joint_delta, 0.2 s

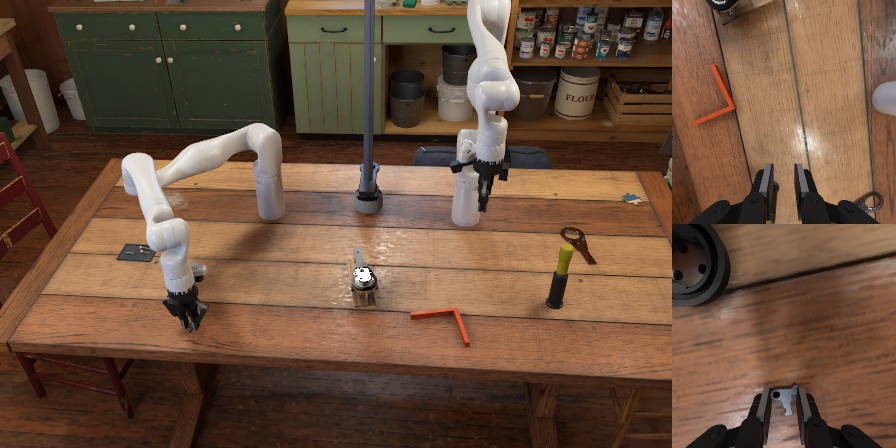R joints -43 84 -87 76 83 89 136, 619 -454 786, -1 0 -100, 20 98 -1, 23. L joints 6 2 8 109 0 70 102, 369 340 1050, 1 0 -100, -99 17 -1, 20. Camera 1814 136 2060, -79 -11 -60, -11 99 -4

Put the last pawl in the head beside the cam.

R500494498500494504497490
